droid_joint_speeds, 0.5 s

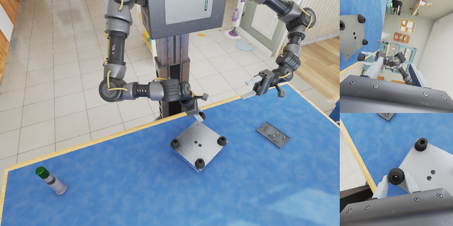R joints 38 24 -66 108 -66 -39 72, 388 -22 142, 11 48 -87, 95 -30 -5, 42. L joints 36 57 -73 105 -3 35 -43, 447 154 310, 17 -98 0, 0 0 100, 70. Torso joints 896. Base. Camera 981 -350 929, -63 18 -75, 31 95 -2

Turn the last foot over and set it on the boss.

[0.07, -0.12, -0.30, -0.26, 0.06, -0.15, 0.10, 0.70, 0.00, 0.00, 0.00, 0.00, 0.00, 0.00, 0.00, 0.36, 0.000, 0.000, 0.000, 0.000]
